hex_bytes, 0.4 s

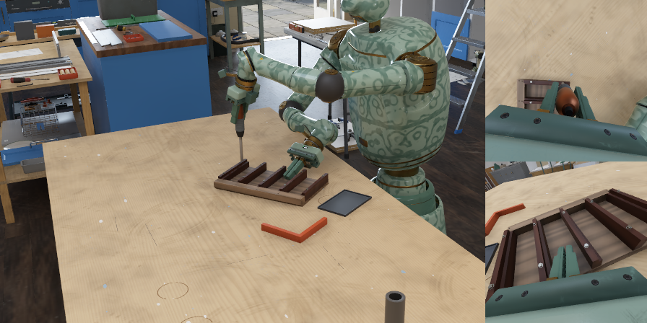R 102 815 1863, -63 46 -62, -70 1 71, 3. L -52 648 1974, -23 95 20, 65 1 76, 30. Base. Camera 1598, -2 38 93, 100 6 0

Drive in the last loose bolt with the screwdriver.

800800800800800800F0D806802816800800800D1B800800800
